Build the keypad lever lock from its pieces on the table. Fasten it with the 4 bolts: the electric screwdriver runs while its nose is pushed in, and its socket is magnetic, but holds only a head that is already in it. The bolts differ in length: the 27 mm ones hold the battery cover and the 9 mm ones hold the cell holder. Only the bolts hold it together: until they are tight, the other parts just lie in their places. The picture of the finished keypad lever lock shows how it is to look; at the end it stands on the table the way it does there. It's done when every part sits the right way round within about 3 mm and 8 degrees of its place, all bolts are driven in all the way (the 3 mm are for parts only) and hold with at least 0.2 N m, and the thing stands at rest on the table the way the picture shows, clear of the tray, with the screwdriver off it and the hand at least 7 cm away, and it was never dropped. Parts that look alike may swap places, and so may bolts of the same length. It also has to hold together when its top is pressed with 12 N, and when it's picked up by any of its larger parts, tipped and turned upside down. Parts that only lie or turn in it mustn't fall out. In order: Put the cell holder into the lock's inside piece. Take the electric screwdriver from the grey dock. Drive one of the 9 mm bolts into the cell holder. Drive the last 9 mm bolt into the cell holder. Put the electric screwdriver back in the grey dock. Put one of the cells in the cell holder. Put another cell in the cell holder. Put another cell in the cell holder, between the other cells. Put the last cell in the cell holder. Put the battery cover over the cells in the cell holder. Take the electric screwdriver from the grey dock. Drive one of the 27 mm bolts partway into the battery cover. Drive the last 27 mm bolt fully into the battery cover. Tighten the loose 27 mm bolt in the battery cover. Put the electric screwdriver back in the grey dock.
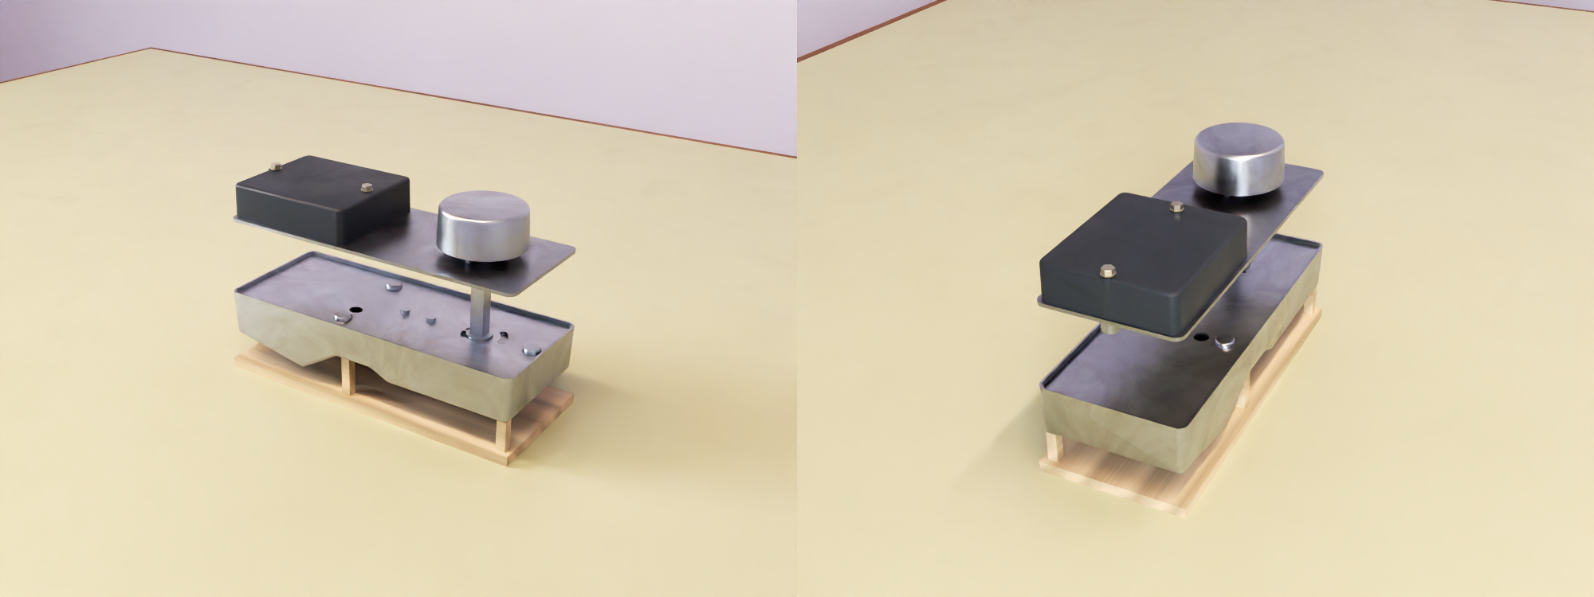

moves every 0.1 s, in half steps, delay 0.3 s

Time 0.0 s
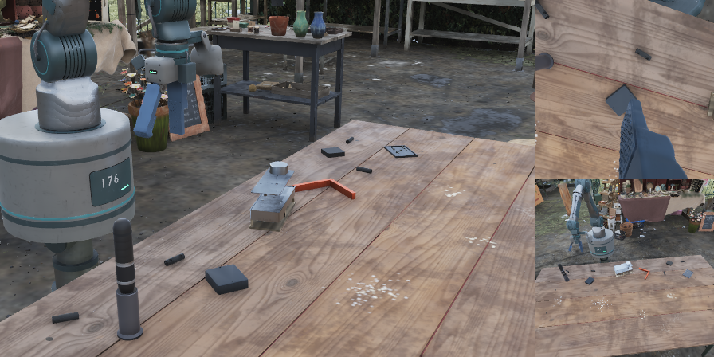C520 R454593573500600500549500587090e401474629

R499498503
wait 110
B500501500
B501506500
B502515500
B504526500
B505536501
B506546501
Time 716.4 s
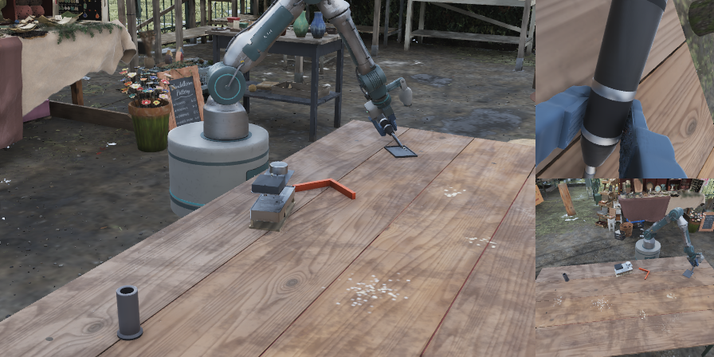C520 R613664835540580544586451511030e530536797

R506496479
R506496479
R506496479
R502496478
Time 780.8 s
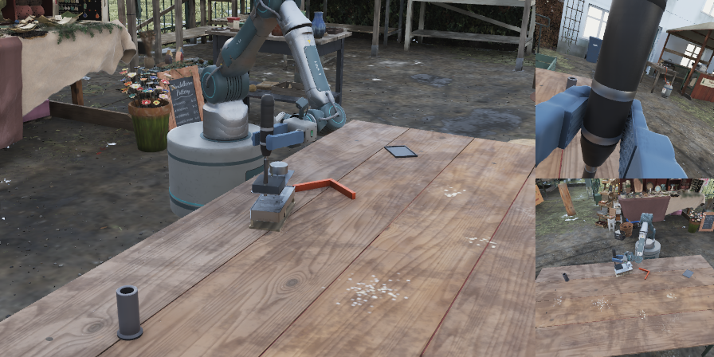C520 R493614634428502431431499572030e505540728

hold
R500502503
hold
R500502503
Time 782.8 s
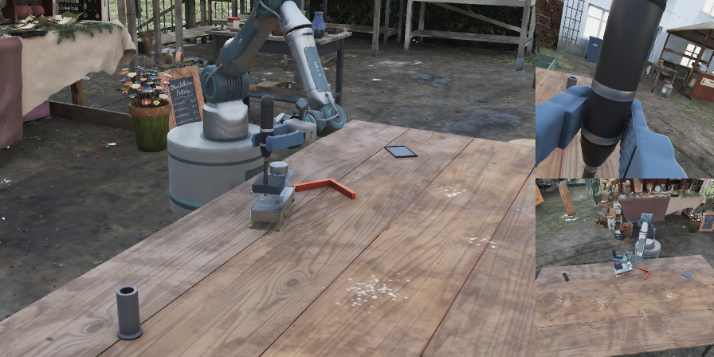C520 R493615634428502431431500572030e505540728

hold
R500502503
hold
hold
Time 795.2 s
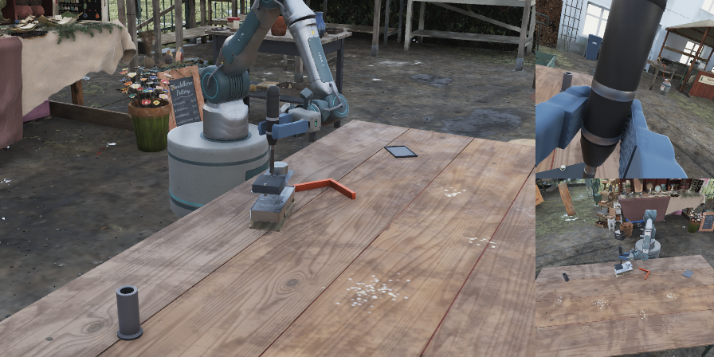C520 R497613651427503431431500573030e507534737

R497498503
R499498504
hold
R500496503
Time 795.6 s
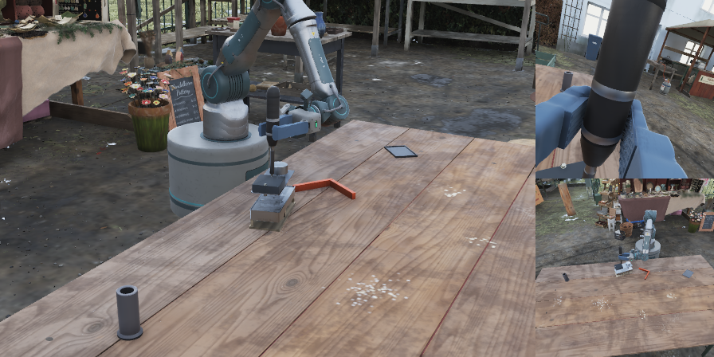C520 R496613651427503431431500573030e507534737

hold
hold
hold
hold
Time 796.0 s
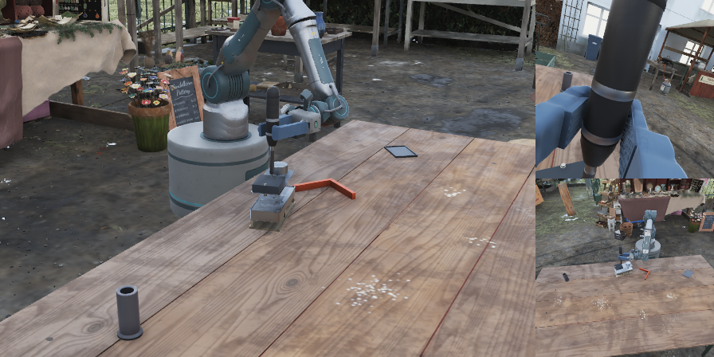C520 R497613651427503431431500573030e507535737

hold
hold
hold
R500498503
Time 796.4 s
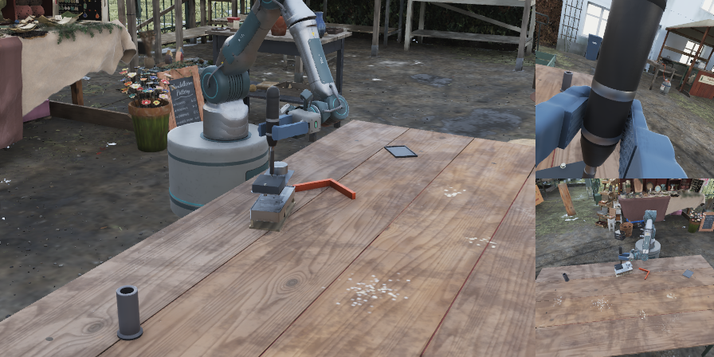C520 R497613651427503431431500573030e507534737

R500500503
R500502503
hold
R500502503
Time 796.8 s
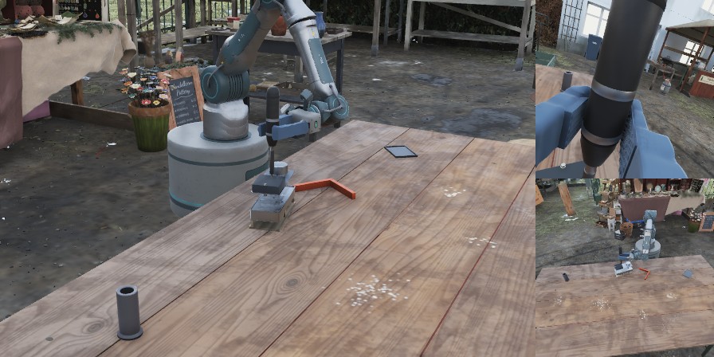C520 R497613651427503431431500573030e507535737

R500502503
hold
R499504501
hold
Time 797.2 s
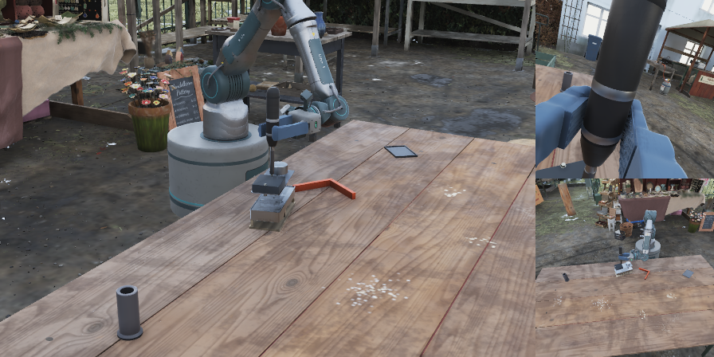C520 R497614651427503431431500573030e507535737

hold
hold
hold
R499502504
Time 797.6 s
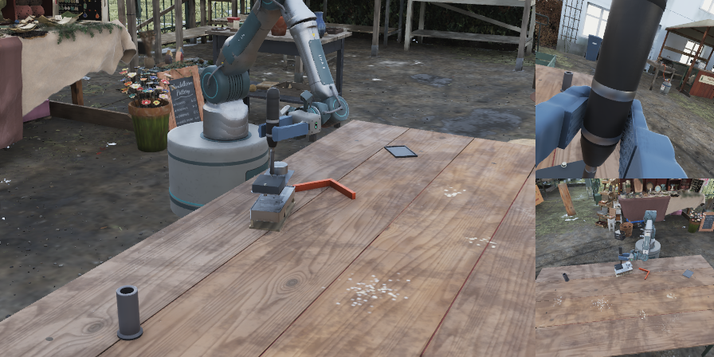C520 R497614651428503431431500573030e507535737

hold
hold
R500502503
hold
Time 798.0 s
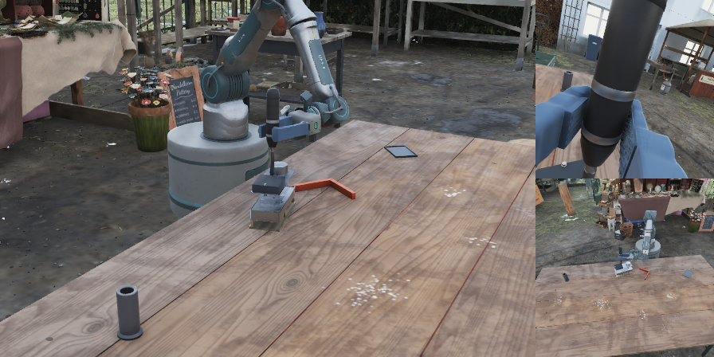C520 R497614651428503431431501573030e507535737

R500504503
hold
hold
hold
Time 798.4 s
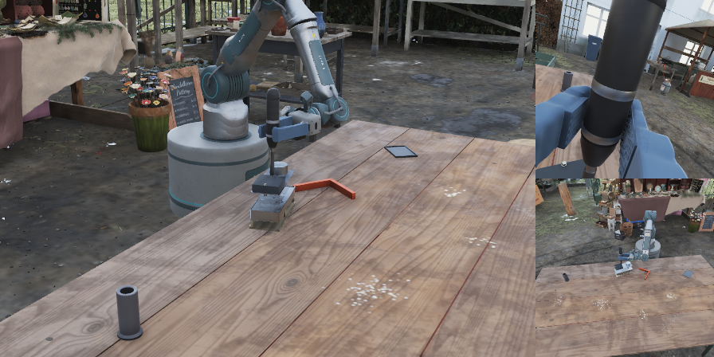C520 R497614651427503431431500573030e508535736

hold
hold
R497504503
hold
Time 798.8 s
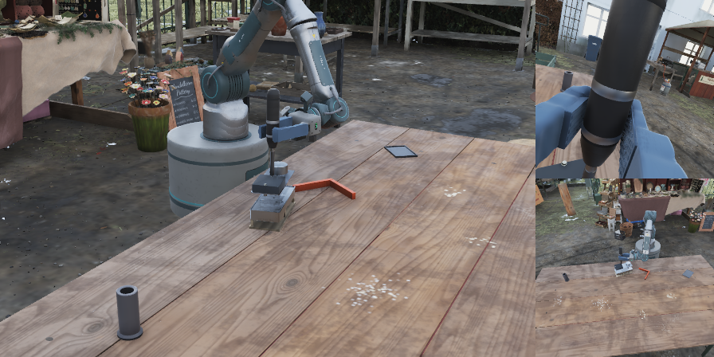C520 R497615651428503431431500573030e508536736

hold
hold
hold
hold
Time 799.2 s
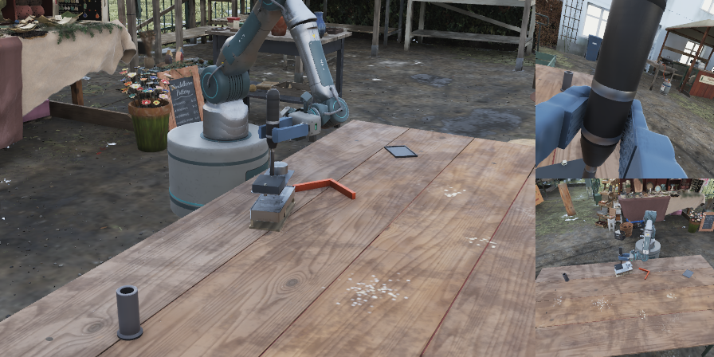C520 R497615651428503431431500572030e508536736

R500504503
hold
hold
hold
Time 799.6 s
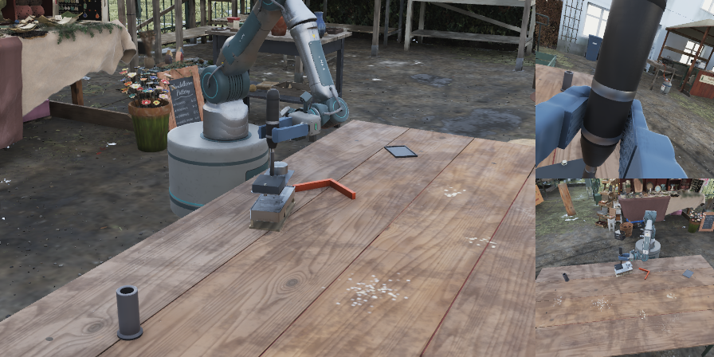C520 R497615651428503431431500573030e508536736

hold
hold
hold
R497504503
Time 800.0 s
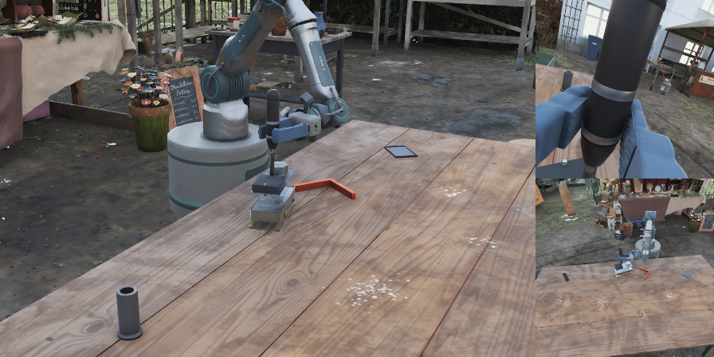C520 R497615651427503431431500573030e508536736

hold
hold
hold
R500504503
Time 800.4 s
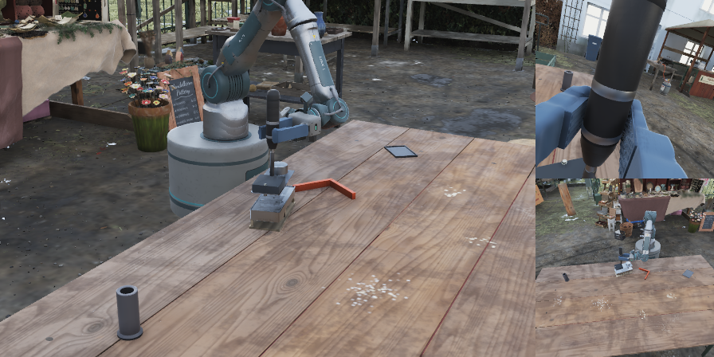C520 R497615651428503431431500572030e508536736

hold
hold
hold
hold
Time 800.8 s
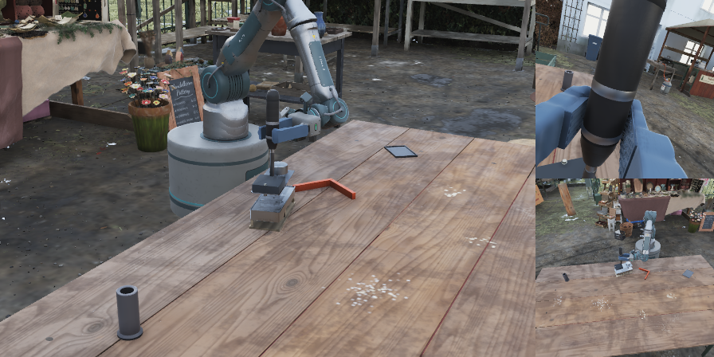C520 R497616651427503431431500573030e508536736

hold
hold
hold
hold
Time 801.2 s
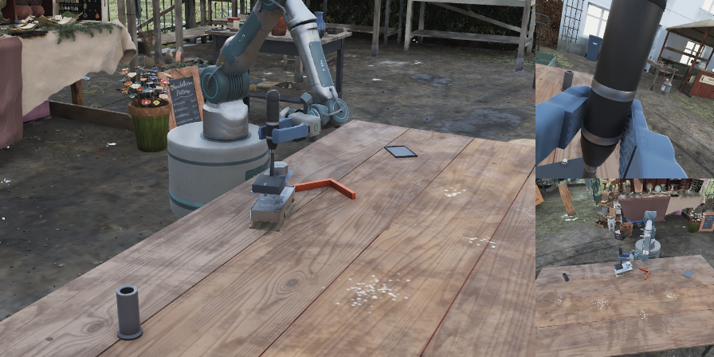C520 R497616651428503431431500573030e508536736

hold
R499500504
R499496504
R499492504
R499488504
R499480504
R499466504
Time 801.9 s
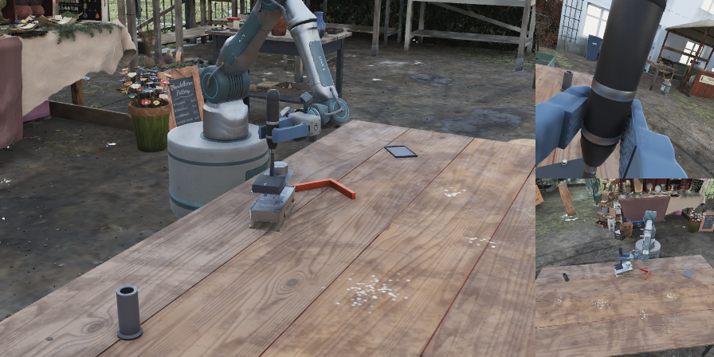C520 R497615651428503431431500573030e508535736

R499464504
hold
hold
hold
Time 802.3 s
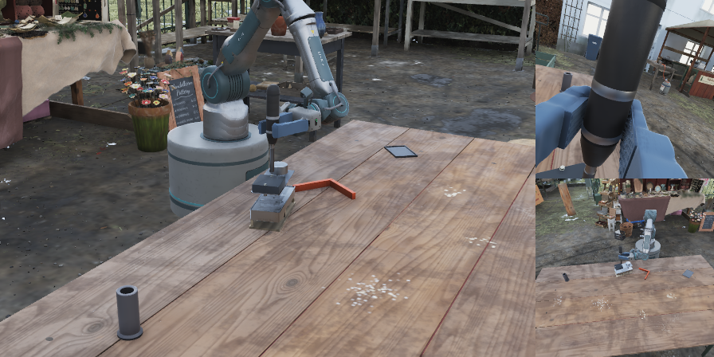C520 R497610651428503431431500573030e505533739

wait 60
R500494503
R500480503
R497462503
R497452503
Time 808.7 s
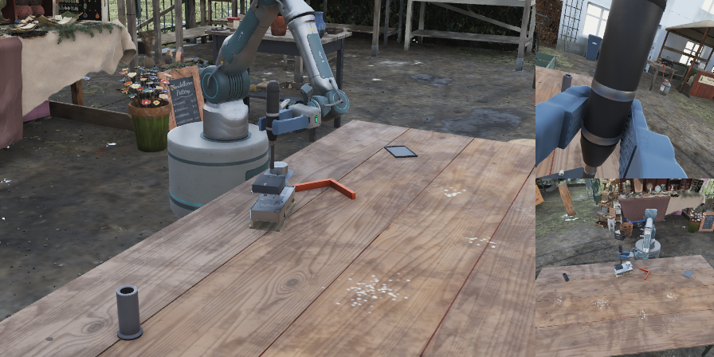C520 R497610651427503431431500573030e505533739

R499456501
R501470501
hold
hold
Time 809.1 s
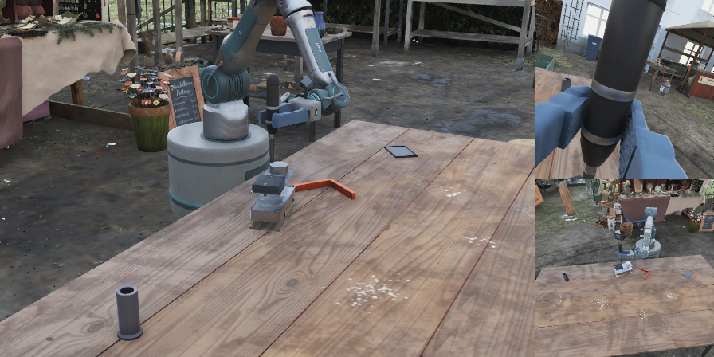C520 R496603651428503431431500573030e502529743

hold
hold
hold
B500497500
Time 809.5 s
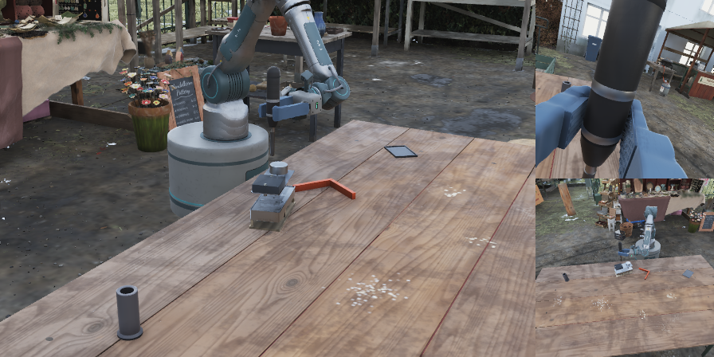C520 R497601651428503431431500573030e502529743

B500488500
B500476500
B500463500
B500453500
B500444500
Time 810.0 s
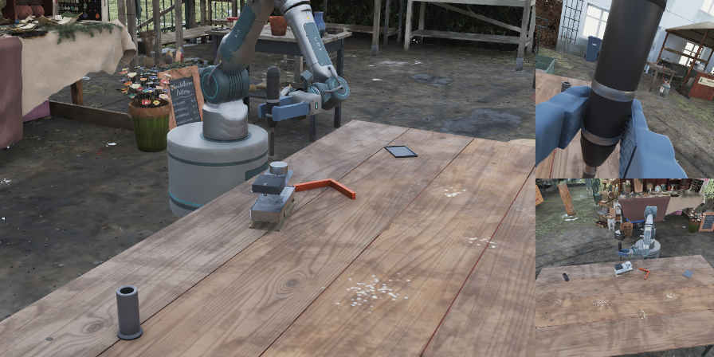C520 R495601647428503431431500572030e499529739

B500437500
B500432500
B500429500
R499496501 B501430499
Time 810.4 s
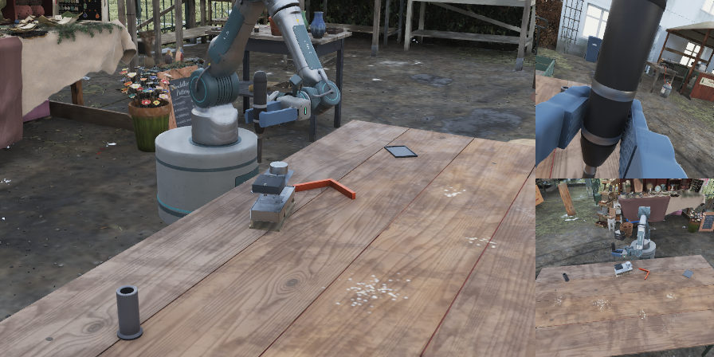C520 R486601631428503431431500573030e489529720

B501433499
B500438500
B500445500
B500454500
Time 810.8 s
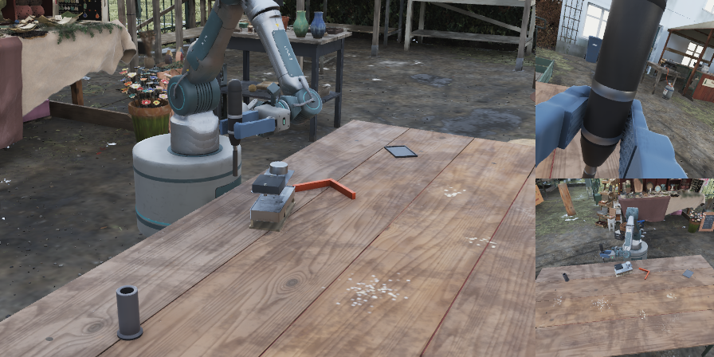C520 R472601606427503431431500573030e475529696

B500465500
B500478500
B500490500
hold
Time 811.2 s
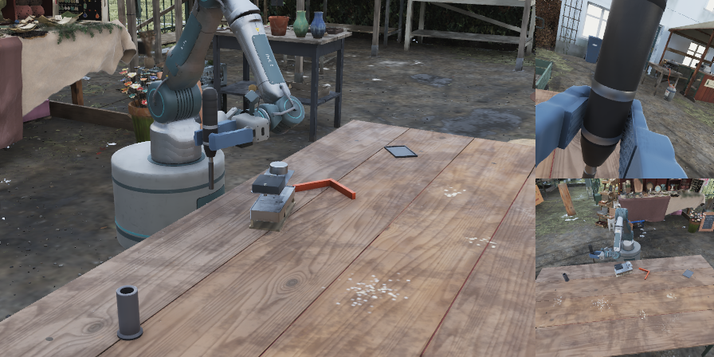C520 R461601587427503431431500573030e466529679

hold
hold
hold
hold
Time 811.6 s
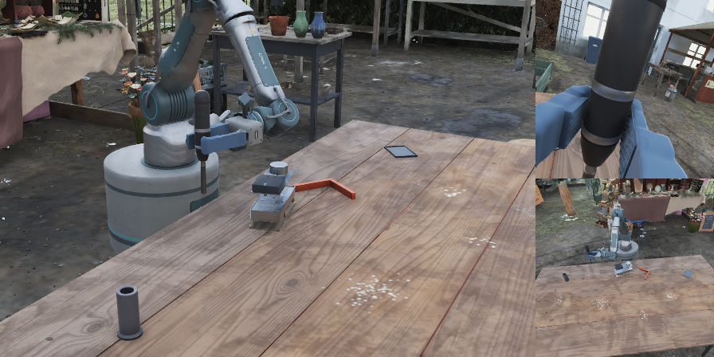C520 R460601584427503431431500573030e465528677

hold
hold
hold
hold
hold
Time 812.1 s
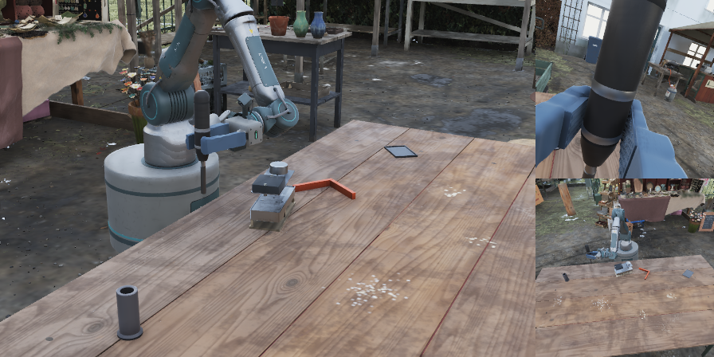C520 R460601584427503431431500573030e465529677

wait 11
R494498489500502500500
R485502466500506497500
R476506438501508499500
R468508419501508499500
R463510409503508500500
R458510408503508500500
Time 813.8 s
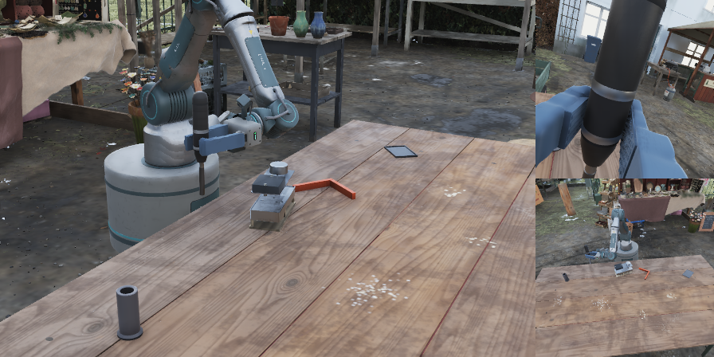C520 R458602579425504433433500575030e465531672

R454512406503508500500
R452512405500506500500
R454512402500504500500
R456508402499502502500
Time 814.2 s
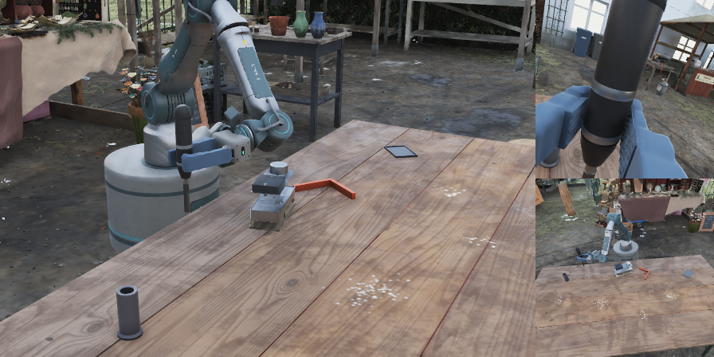C520 R449605558421506440439498579030e463539659

R458508402497502500500
R460508402
R462510402494500501500
R461514405494500501500
